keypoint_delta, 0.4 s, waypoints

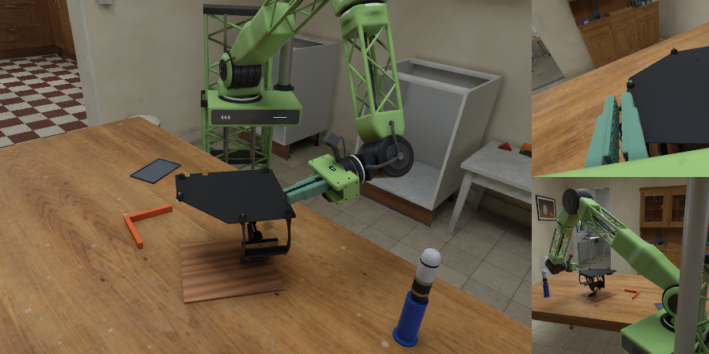R 55 403 649, -89 21 -41, -42 -1 91, 6. Base. Camera 643, 3 48 88, 100 -5 0

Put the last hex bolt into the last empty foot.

R504520499497491503502492492 B500500500
